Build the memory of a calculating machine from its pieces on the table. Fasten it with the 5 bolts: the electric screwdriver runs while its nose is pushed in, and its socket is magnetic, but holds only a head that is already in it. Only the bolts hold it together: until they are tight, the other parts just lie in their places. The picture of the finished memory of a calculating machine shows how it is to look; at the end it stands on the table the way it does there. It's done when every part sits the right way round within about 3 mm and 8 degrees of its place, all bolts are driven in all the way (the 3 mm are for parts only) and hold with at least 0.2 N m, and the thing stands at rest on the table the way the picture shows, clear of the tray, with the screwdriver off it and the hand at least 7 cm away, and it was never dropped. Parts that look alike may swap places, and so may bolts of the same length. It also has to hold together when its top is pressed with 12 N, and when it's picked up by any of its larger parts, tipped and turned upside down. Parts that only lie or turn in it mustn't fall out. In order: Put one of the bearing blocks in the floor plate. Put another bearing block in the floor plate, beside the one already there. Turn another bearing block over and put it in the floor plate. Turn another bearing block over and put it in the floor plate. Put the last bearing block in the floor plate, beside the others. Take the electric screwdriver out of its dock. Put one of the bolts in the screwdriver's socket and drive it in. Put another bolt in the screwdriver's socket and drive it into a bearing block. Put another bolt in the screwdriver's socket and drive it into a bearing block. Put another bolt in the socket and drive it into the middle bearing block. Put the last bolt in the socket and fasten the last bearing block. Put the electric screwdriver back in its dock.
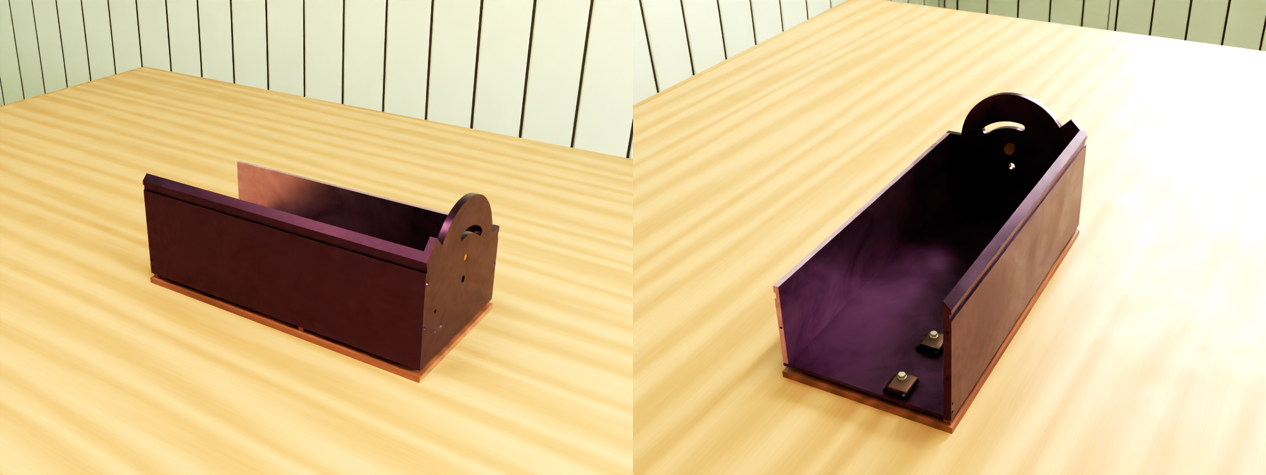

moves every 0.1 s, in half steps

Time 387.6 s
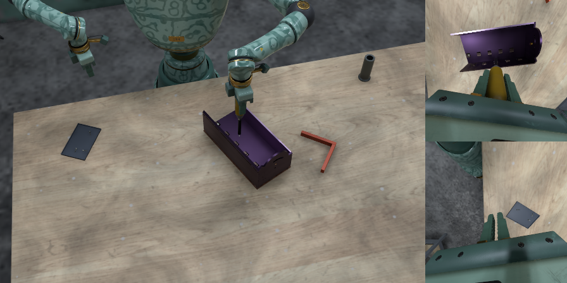C554 R379855582503600500545499411007e322800629 L512842524501600499528499404031e559792579

R491498502499500506500 L524574477
L512570490
R500500502 L504554499
L500534500
L498516502
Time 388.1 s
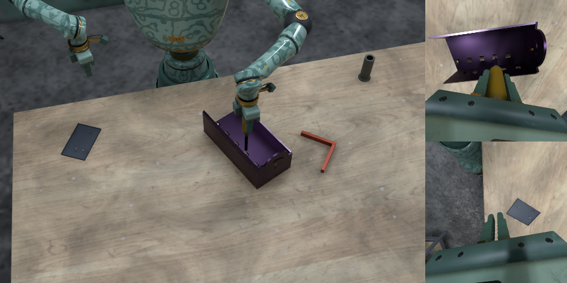C554 R377855582500600499545499411007e321800629 L516858520501600499528498404031e558801580

hold
hold
hold
hold
hold
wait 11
